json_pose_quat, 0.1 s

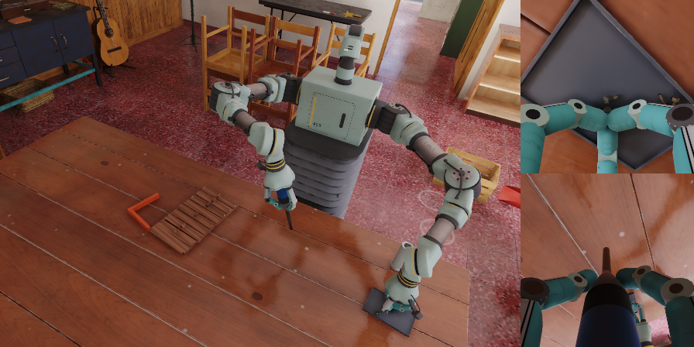R 524 13 223, -8 30 -95, -57 77 29, 21, tips 0 -19 146, 17 8 146, -17 8 146. L 553 423 4, 0 0 -100, 90 -43 0, 1, tips 0 9 131, 7 -4 131, -7 -4 131. Base. Camera 1290 244 997, -71 -30 -64, -45 89 8
{"right": {"position": [0.524, 0.013, 0.223], "rotation": [0.008, -0.303, 0.940, 0.157], "gripper": 0.021, "thumb": [0.000, -0.019, 0.146], "index": [0.017, 0.008, 0.146], "middle": [-0.017, 0.008, 0.146]}, "left": {"position": [0.553, 0.423, 0.004], "rotation": [0.001, 0.845, 0.534, -0.001], "gripper": 0.001, "thumb": [0.000, 0.009, 0.131], "index": [0.007, -0.004, 0.131], "middle": [-0.007, -0.004, 0.131]}, "base": [0.000, 0.000, 0.000]}

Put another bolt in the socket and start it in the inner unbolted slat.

{"right": {"position": [0.524, 0.012, 0.224], "rotation": [0.009, -0.303, 0.940, 0.157], "gripper": 0.006, "thumb": [-0.001, 0.000, 0.136], "index": [-0.013, -0.007, 0.124], "middle": [0.010, -0.007, 0.126]}, "left": {"position": [0.553, 0.424, 0.009], "gripper": 0.000, "thumb": [0.000, 0.007, 0.130], "index": [0.004, -0.003, 0.130], "middle": [-0.004, -0.003, 0.130]}}
